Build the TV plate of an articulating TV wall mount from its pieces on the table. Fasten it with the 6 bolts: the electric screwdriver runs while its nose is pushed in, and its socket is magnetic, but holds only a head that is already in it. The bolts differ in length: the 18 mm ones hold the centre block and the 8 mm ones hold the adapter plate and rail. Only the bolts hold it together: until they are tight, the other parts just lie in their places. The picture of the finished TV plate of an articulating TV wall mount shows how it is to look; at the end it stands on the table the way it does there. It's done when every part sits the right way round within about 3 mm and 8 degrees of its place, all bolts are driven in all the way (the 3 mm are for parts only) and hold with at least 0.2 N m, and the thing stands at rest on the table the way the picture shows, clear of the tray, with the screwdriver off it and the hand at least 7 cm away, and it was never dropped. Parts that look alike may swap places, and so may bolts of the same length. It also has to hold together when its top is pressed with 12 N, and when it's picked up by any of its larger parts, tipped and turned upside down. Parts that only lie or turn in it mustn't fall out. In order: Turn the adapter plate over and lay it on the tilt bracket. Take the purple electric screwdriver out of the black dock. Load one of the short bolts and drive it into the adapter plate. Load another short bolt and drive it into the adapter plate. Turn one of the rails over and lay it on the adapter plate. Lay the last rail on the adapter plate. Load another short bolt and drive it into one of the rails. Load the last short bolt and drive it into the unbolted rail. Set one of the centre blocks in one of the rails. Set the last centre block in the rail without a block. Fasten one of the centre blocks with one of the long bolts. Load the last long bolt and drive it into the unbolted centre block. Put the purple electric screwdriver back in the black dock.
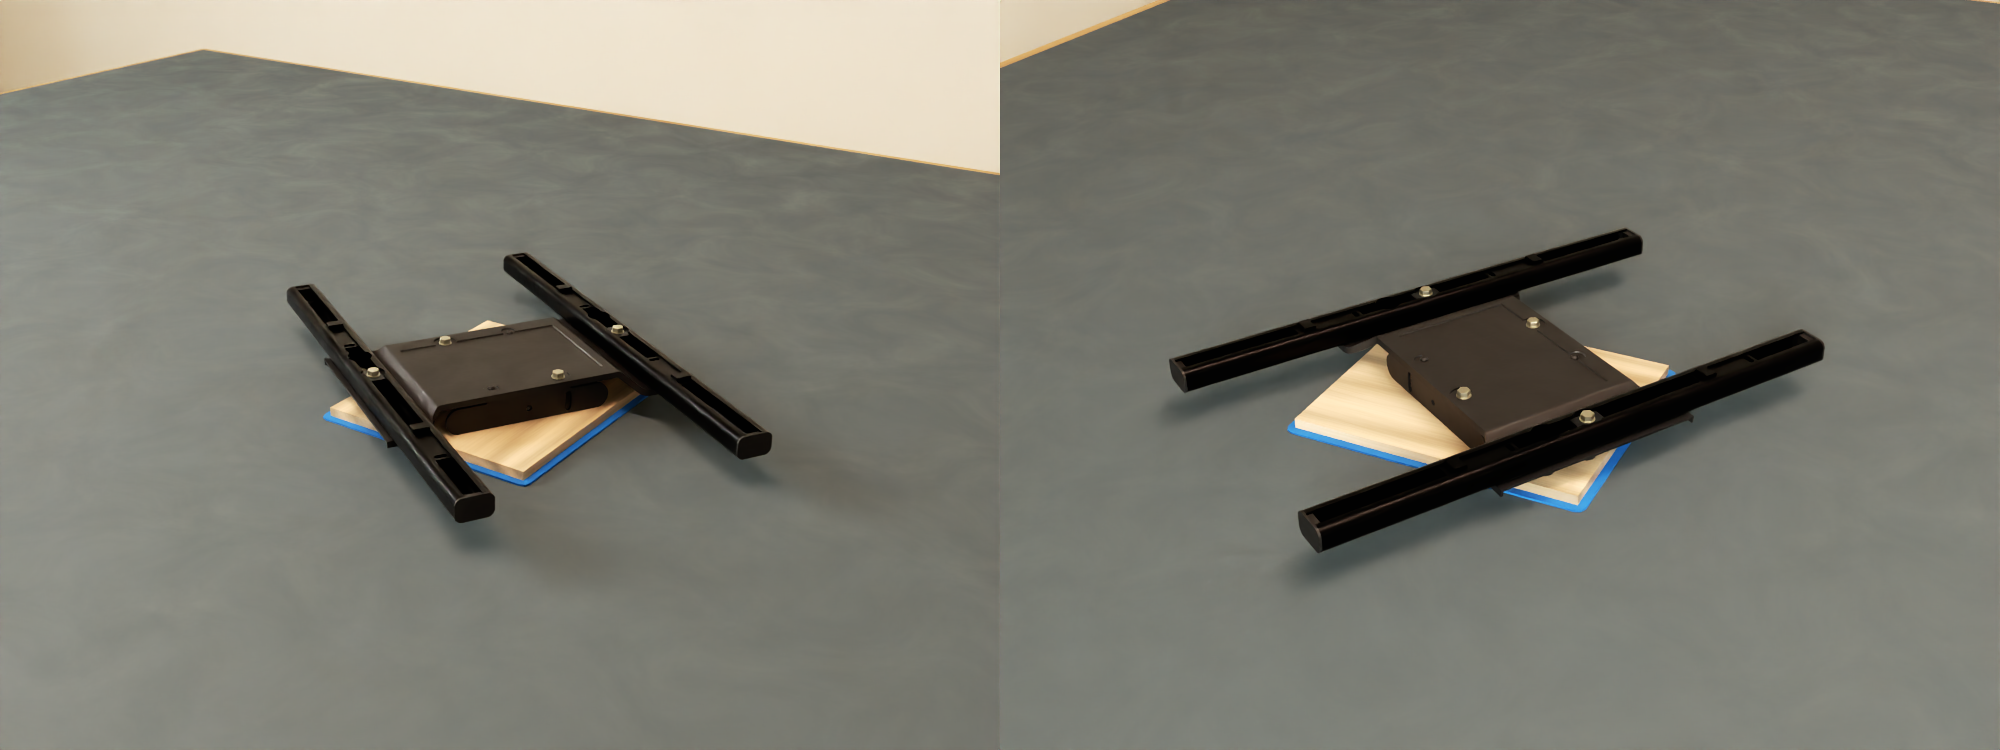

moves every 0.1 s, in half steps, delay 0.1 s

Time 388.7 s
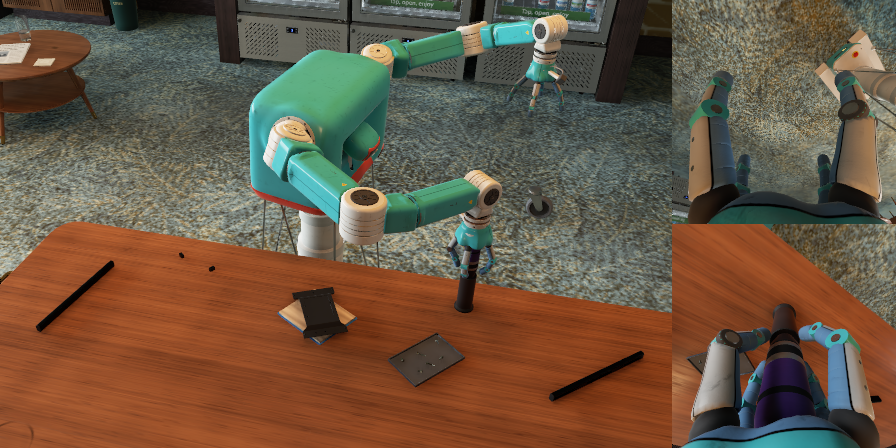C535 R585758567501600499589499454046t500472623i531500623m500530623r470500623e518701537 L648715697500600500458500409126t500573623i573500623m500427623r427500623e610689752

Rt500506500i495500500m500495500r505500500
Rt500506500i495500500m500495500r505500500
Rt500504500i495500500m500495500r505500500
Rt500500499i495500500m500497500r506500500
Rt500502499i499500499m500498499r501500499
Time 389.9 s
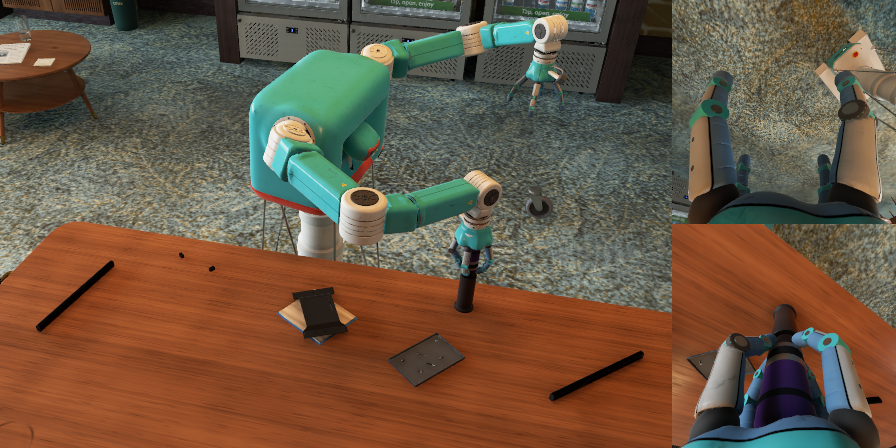C535 R585758567500600499589499454028t500481623i521500622m500522623r480500622e518701537 L648715697500600500458500409126t500573623i573500623m500427623r427500623e610689752

hold
R500490500
R500476500
R498456501
R496440502
R497426503
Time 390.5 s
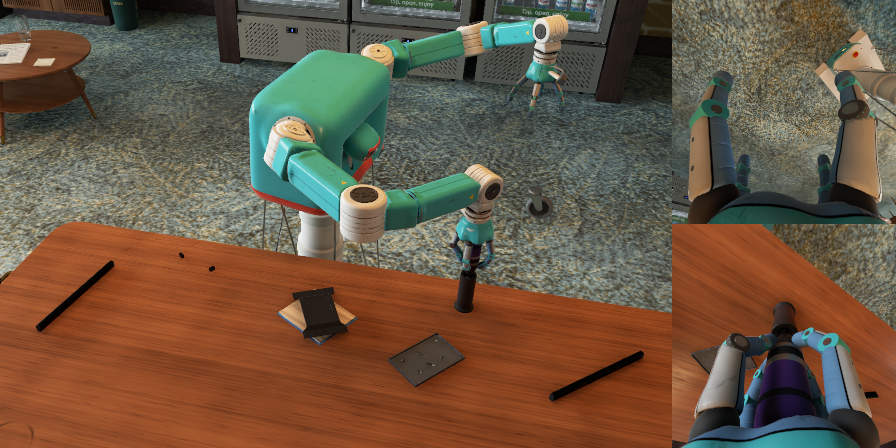C535 R585753567500600499589499454028t500481623i521500622m500522623r480500622e518699537 L648715697500600500458500409126t500573623i573500623m500427623r427500623e610689752

R499416503
R498414501
R498418501
R498430501
R499448503
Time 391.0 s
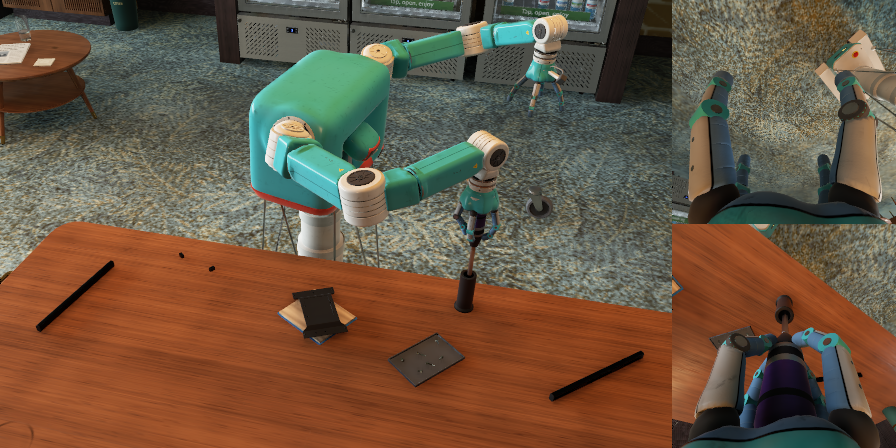C535 R585732567501600499589499454028t500481623i521500622m500522623r480500622e519690538 L648715697500600500458500409126t500573623i573500623m500427623r427500623e610689753

R499466503
R498484501
R498492501
hold
hold
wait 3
